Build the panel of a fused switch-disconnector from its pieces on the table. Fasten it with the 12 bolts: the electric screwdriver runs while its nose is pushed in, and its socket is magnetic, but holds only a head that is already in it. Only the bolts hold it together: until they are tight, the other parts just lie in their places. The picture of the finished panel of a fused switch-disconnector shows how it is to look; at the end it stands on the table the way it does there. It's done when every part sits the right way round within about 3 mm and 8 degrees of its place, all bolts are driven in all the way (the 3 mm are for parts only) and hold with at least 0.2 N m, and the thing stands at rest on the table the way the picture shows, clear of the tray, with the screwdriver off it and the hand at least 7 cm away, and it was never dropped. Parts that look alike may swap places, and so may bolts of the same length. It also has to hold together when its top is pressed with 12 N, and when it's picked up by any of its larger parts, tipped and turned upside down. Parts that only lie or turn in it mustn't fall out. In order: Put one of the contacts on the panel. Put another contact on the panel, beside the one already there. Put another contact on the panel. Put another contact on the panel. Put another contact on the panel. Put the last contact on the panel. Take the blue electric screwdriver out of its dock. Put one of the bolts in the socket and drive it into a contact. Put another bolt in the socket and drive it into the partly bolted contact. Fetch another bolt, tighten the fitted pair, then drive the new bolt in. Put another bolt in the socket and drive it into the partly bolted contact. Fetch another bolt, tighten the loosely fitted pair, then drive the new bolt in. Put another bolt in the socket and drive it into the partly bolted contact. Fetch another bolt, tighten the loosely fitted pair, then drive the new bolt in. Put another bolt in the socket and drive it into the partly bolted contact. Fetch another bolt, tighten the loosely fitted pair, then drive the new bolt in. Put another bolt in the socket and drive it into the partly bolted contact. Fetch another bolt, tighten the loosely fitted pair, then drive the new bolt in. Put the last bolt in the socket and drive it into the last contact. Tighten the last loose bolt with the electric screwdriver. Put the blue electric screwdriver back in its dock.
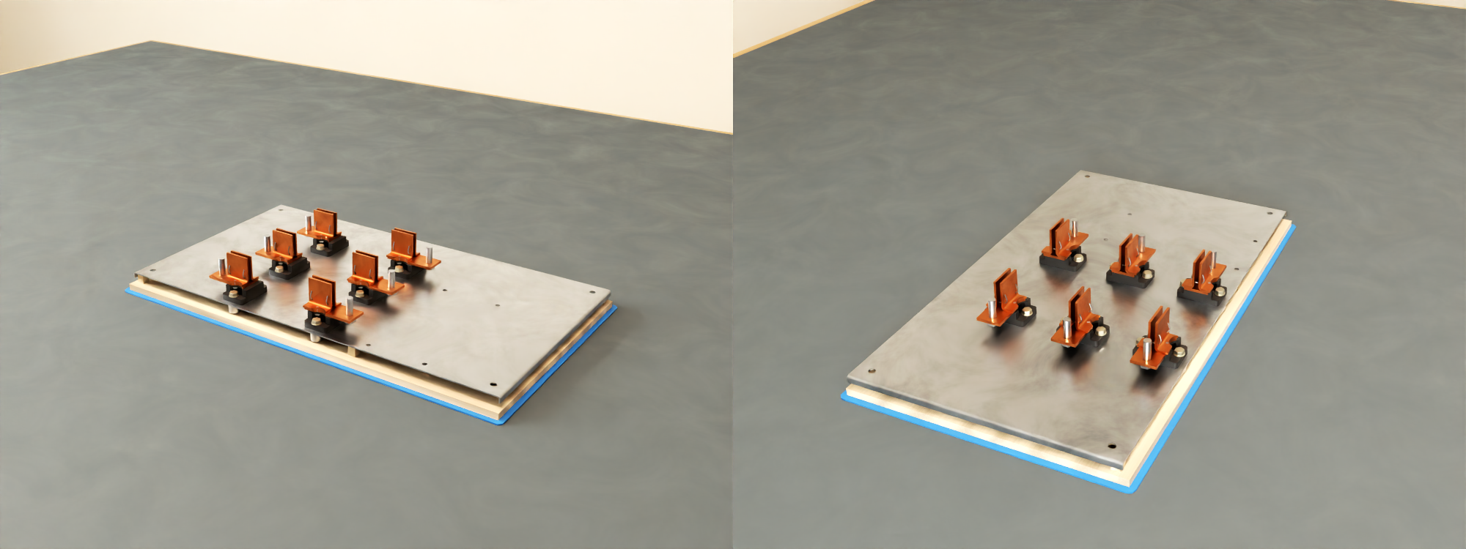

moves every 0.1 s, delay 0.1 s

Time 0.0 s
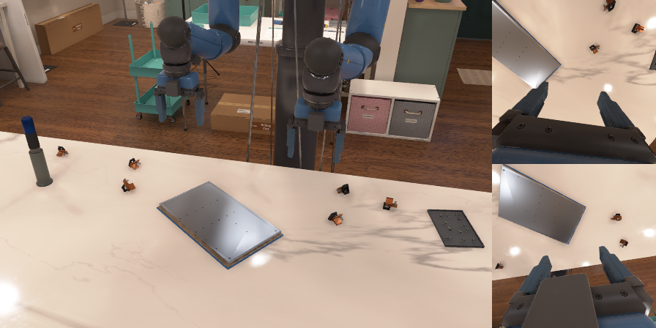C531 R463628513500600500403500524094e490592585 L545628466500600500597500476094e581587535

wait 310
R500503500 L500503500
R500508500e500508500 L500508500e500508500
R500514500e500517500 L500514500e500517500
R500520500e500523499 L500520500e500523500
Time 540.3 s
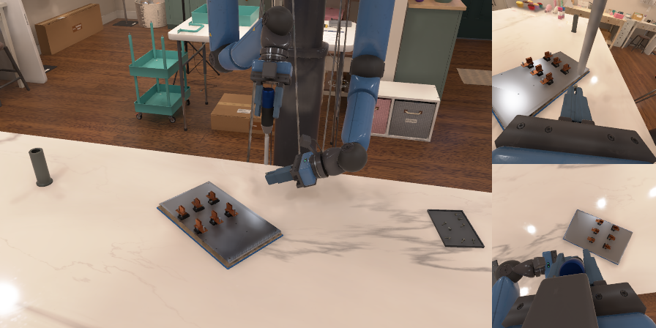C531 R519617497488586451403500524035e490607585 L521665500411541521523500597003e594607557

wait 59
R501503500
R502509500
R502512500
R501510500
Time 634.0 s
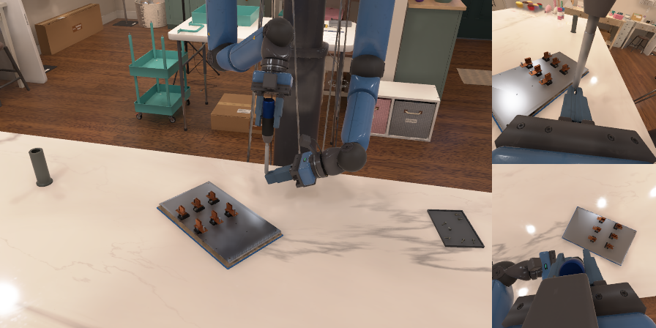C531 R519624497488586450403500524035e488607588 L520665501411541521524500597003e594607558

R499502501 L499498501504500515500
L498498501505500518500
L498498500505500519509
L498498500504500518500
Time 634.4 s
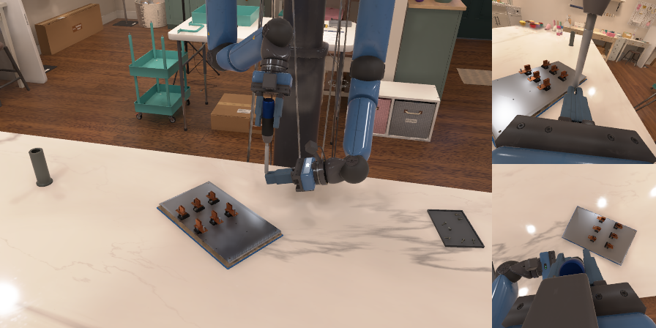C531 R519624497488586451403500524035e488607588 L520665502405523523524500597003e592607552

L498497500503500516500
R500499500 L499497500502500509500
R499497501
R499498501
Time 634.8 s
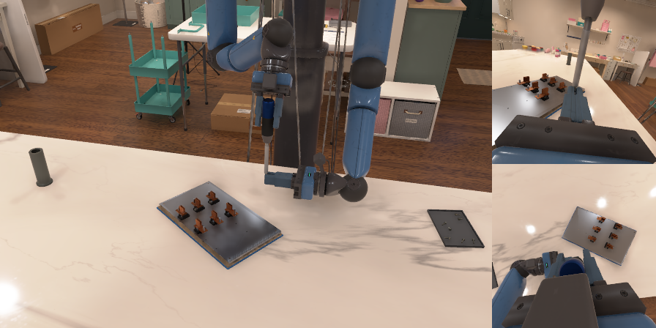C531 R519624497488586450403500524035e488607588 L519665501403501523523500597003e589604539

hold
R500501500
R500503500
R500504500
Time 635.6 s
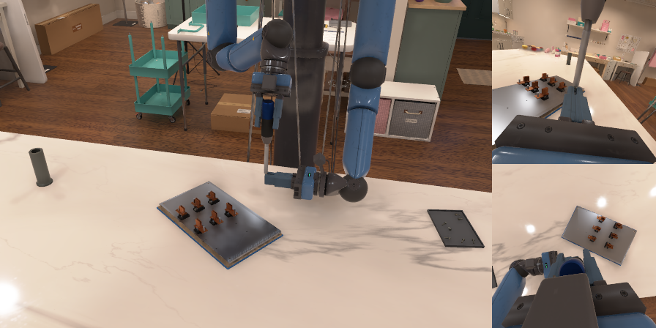C531 R519625497488586451403500524035e488607589 L519665502403502524524500597003e589604540

R500504500
hold
R500503500
hold
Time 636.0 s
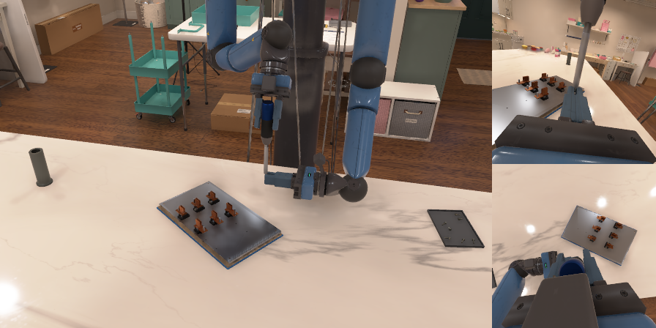C531 R518626497488586451403500524035e488607589 L519665502403502524524500597003e589604540

hold
R500501500
R500499500
R500498500
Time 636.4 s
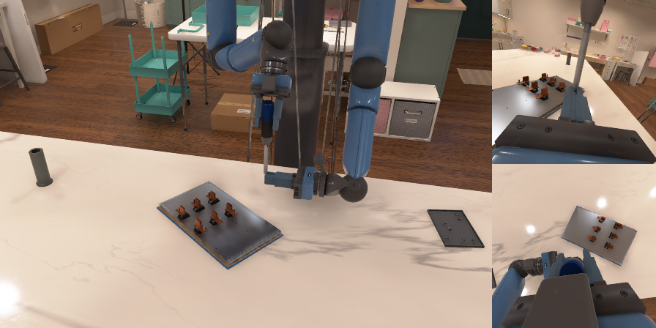C531 R519625497488586450403500524035e488607589 L519665502403501524524500597003e589604539

R500500500500500500500 L500500500500500500500
R500501501
hold
hold
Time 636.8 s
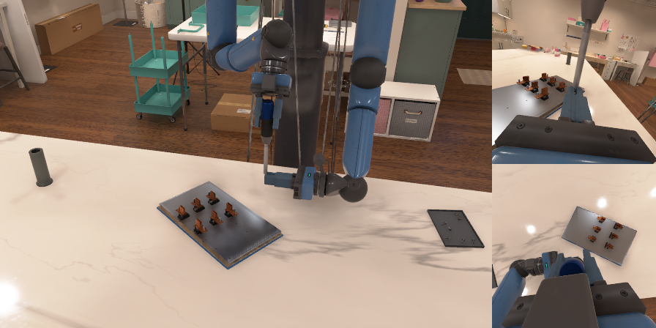C531 R519625497488586450403500524035e488607589 L519665502403502524524500597003e589604539

hold
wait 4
R500499500 L500498500
hold
R501499500 L501498499500499501500
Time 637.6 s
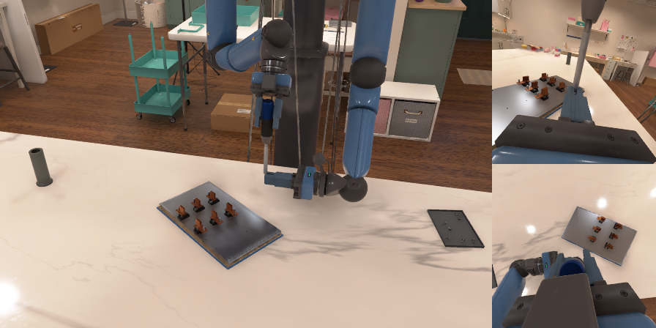C531 R519625497488586450403500523035e488607589 L519665502403502524524500597003e589604540

hold
R500500500501500500500 L500499500
hold
hold
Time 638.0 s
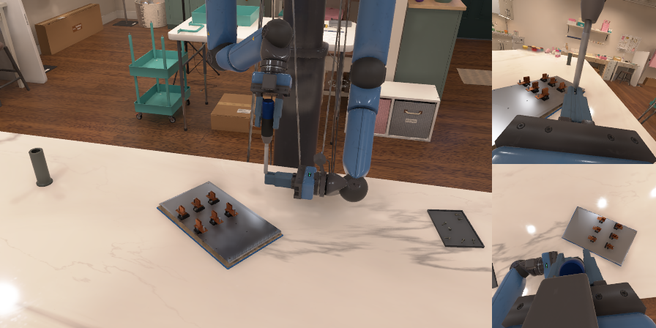C531 R519625497488586450403500523035e488607589 L519665502403501523523500597003e589605540

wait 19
L500500500500500500514
L500500500500500500511
hold
hold
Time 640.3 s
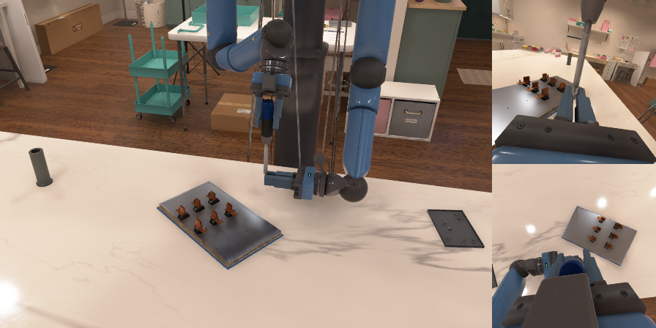C531 R519625497488586451403500523035e488607589 L519665501403501523523500597017e589604540

hold
hold
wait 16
R500496500
R499489500
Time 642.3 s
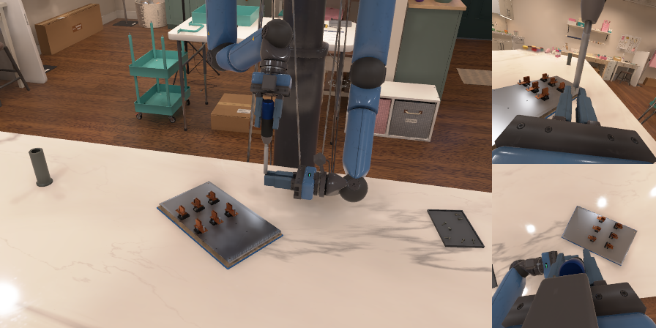C531 R519625497488586451403500523035e488607589 L519665502403501523523500597014e589604540

R494490497
R483499491
R473509485 L504499499
R466514481 L511499498
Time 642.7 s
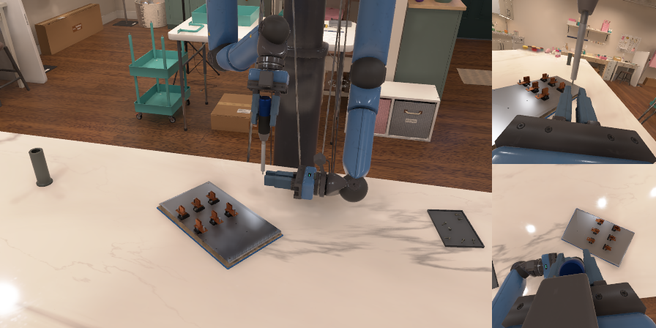C531 R517622496488586451403500523035e489607588 L519665502403501523523500597014e589604540

R465515481 L520499497497501500497
R470513484 L528500495489501499496
R478512489 L533502493480502497509
R487512493 L537503493472503496500
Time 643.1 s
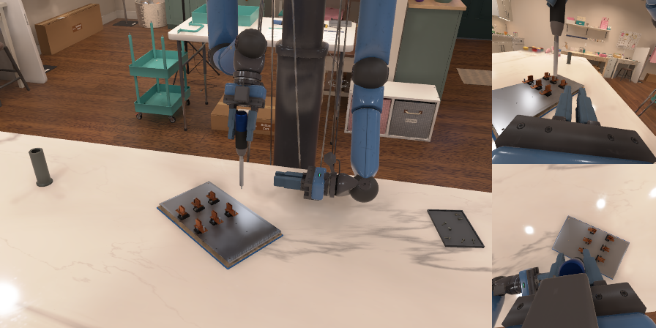C531 R501629487488586451403500523035e489607588 L527665500403504524524507597014e592605541

R493512496 L539504493468504496500
R496512499 L539505493467505495500
R498511500 L539505492466506494497
R499511500 L539505491466508493500
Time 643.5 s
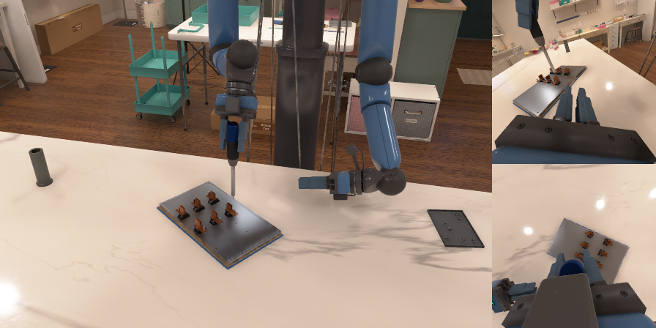C531 R497635485488586451403500523035e489607589 L544666497405521523530547583013e595606547

R500509500 L540505491467509492500
L541505491468509492509
L542506491468511491500
L542506490469512489500
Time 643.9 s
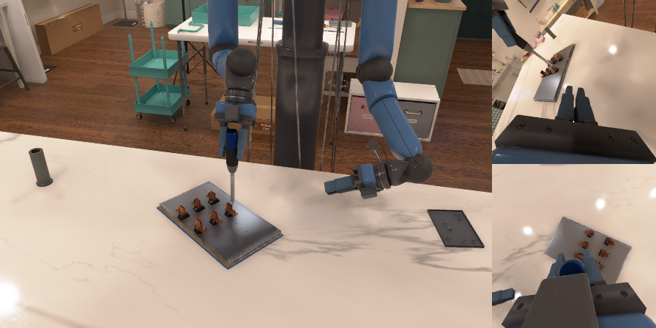C531 R496639484488586451403500524035e489607590 L562669493411542518545576547009e597606550

L543506490470513488500
L544506491471515487497
L545506491472516486500
L546505490474517485500
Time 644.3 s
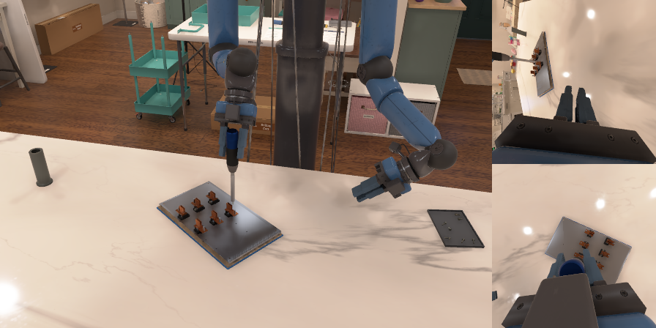C531 R497639484488586451403500523035e489607590 L581671488423563511563577500012e598607552

L548504490475518484500
L549504490477519482500
L550505490479521481500
L551504489481522480500
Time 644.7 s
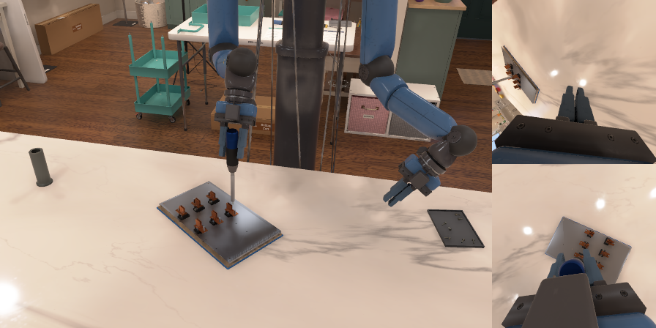C531 R497639484488586451403500523035e489607590 L602673484442581502573553457008e599606552

L551504489484522479500
L551504489486523478500
L546505490489521480500
L535508492492516484500
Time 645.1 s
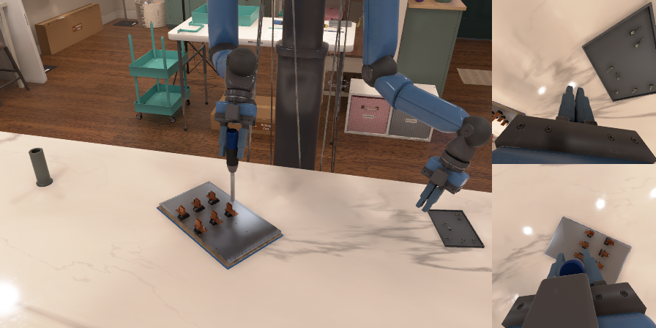C531 R497639484488586451403500524035e489607590 L621675480465593495566521428008e601606550

L523512494495511489500
L511513497497506494500
L504511499
hold
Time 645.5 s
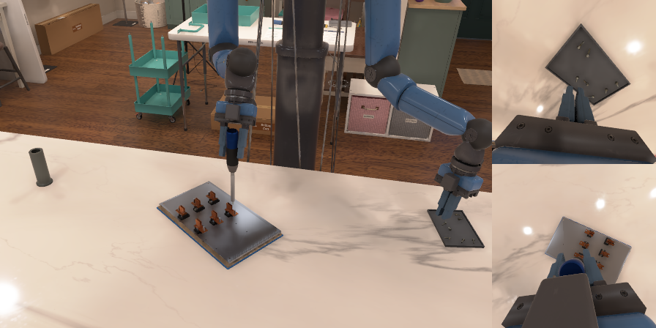C531 R497639484488586451403500524035e489607590 L635680477483598491550501414008e602606548

hold
L500500500
hold
hold
hold
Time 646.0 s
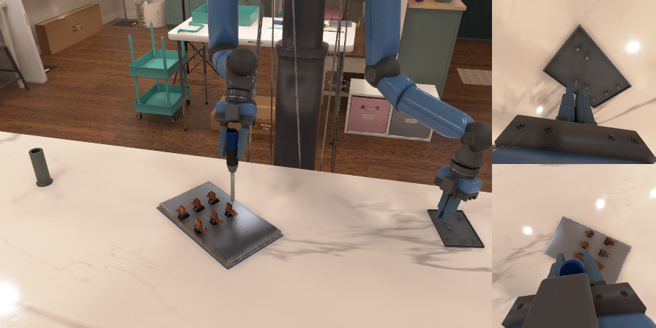C531 R497639484488586451403500524035e489607590 L635682477484598491550500414008e602606548

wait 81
R500500500 L500500500
R500503500 L499503500
R501505500 L499505500
R501506500 L500505500
R500505500 L500504500
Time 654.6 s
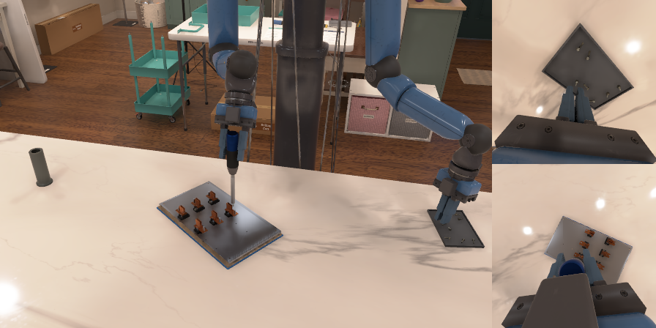C531 R497641484488586451403500524035e489607590 L635683477484598491550500414008e602606548

R500504501 L500504500
R501504501 L500504500
R501503500 L500503500
R500503500 L500503501
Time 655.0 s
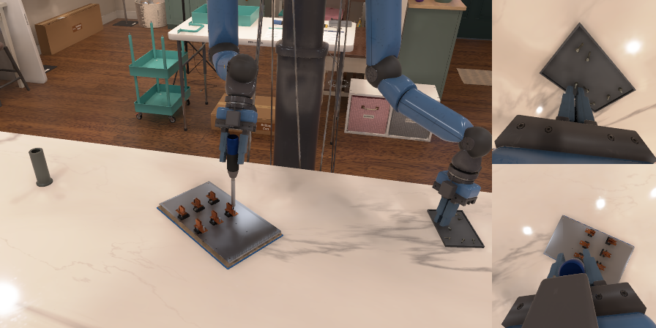C531 R497643484488586451403500524035e489607590 L635685477484598491550500414008e603606547

L499503501
R500501501 L499502500
L500502500
R500500501
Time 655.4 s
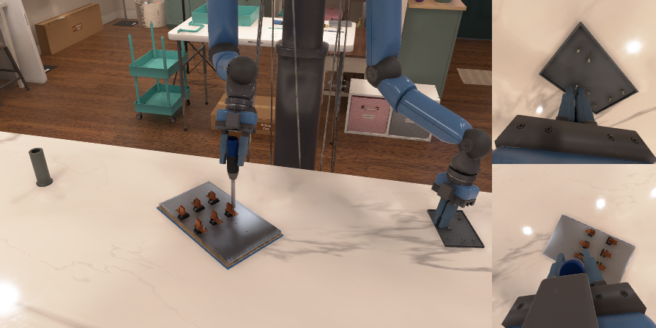C531 R497644484488586451403500524035e489607591 L634686477484598491550500414008e603606547

L500501501
R500500501
hold
R500500500
R500500499
R500500498 L500501500
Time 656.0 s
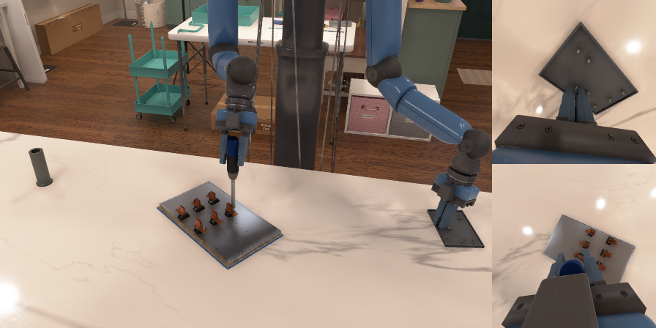C531 R497644484488586451403500524035e489607591 L634687477484598490550500414007e603606547

R500500499
R501500501
R501501502
hold
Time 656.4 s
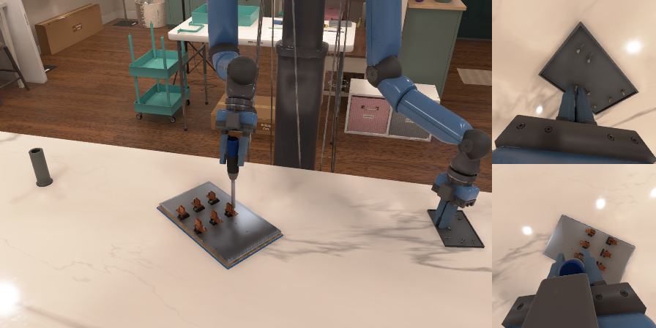C531 R497644484488586451403500524035e489607590 L634687477483598490550500414007e603606547

R500501501
R499501500
R498501499
hold
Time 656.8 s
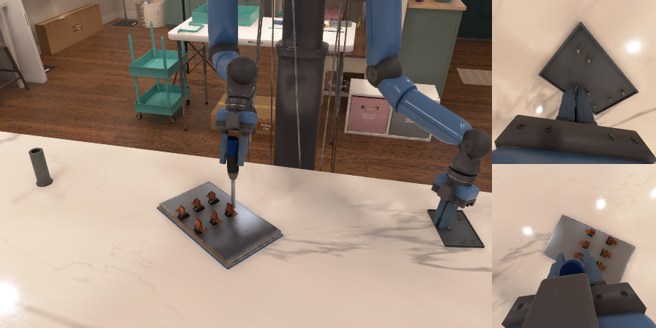C531 R497644484488586450403500523035e489607591 L634687477483598490550500414007e603606547

R500502500
R501503500
hold
R500503500
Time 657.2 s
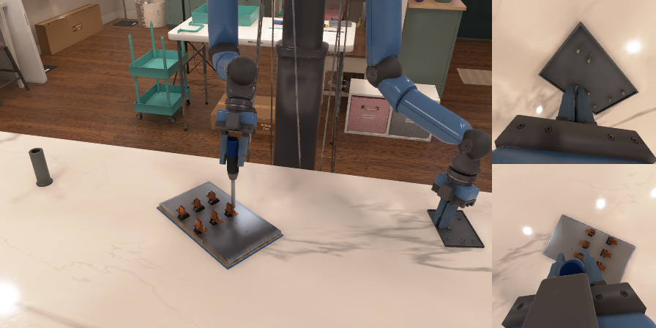C531 R497644484488586451403500524035e489607591 L634687477483598490550500414007e603606547

hold
hold
hold
hold
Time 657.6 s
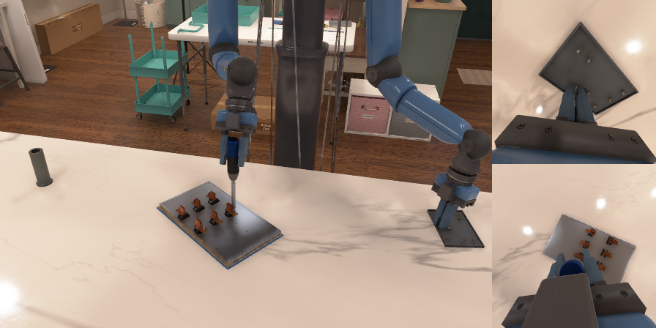C531 R497645484488586451403500524035e489607591 L634687477483598490550500414007e603606547

hold
hold
hold
hold
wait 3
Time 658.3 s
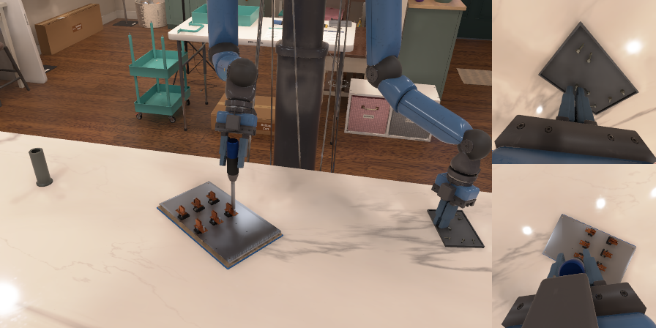C531 R497645484488586451403500524035e489607591 L634687477483598491550500414007e603606547

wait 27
L500501501500500500497
R501499500
hold
R501500500
L500501500
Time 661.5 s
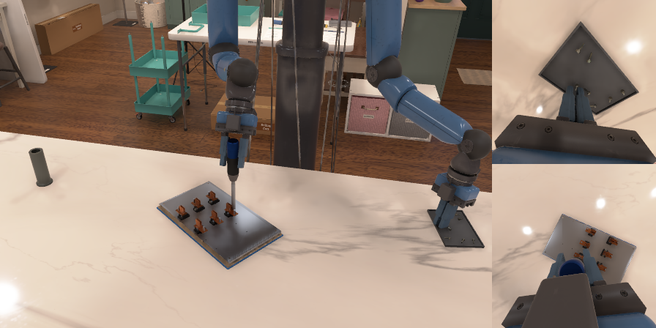C531 R497645484488586451403500524035e489607591 L634687478483598491550501414002e603606547

R501500499
hold
hold
R501499501
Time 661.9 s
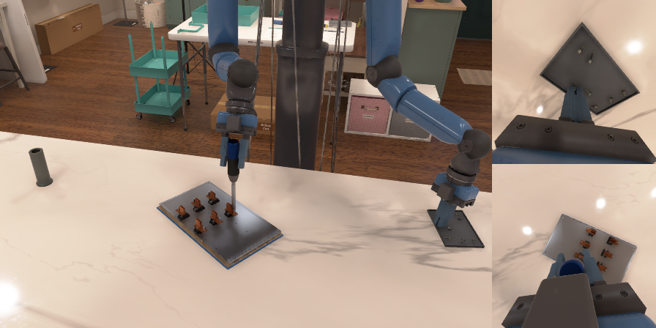C531 R497646484488586451403500524035e489607590 L634687478483598491550501414002e603606547

R501499502
hold
R500500500
R499500499
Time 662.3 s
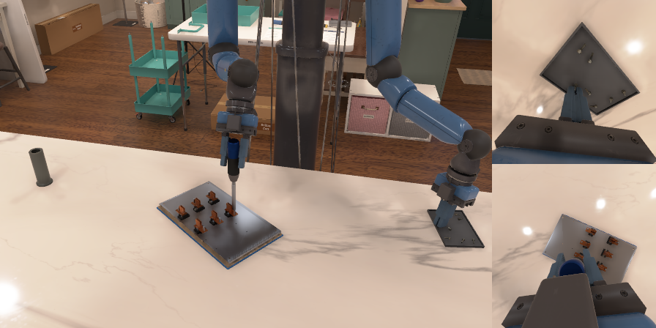C531 R497646484488586450403500523035e489607591 L634687478483598491550501414002e603606547

R498500499
R498500498
R500500499
R501500500
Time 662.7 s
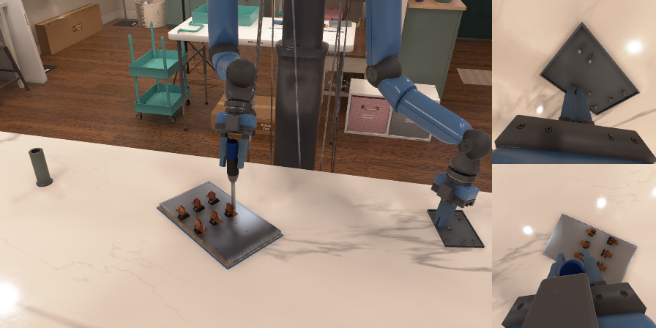C531 R497646484489586451403501524035e489607590 L634687478483598491550501414002e603606547

R502500501
R502500501500500500500
R500501500
R499501500
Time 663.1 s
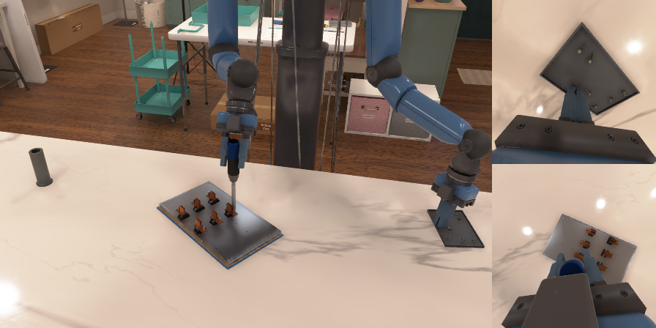C531 R497646484488586450403500524035e489607591 L634687478483598491550501414002e603606547

hold
hold
R500501499
hold
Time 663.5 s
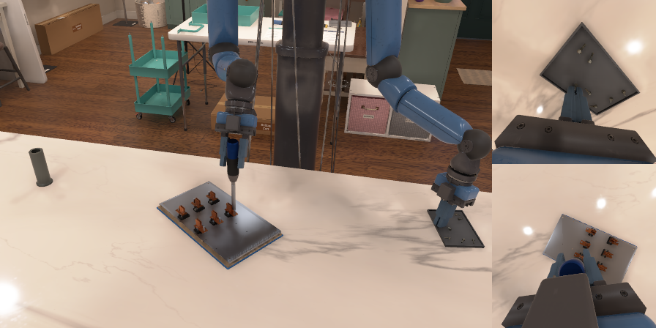C531 R497646484489586450403501524035e489607591 L634687478483598491550501414002e603606547

hold
hold
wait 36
R501501500 L500495499
R501503501 L500486499
